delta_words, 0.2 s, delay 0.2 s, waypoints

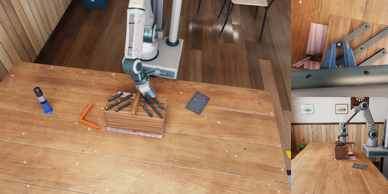R 41 956 746, 43 90 2, 10 -3 -99, 13. Base. Camera 1937, 0 80 60, 100 0 0

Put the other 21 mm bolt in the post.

R right 60 up 20 near 10 tipaway 8 cw 5 tipleft 11 B500500500
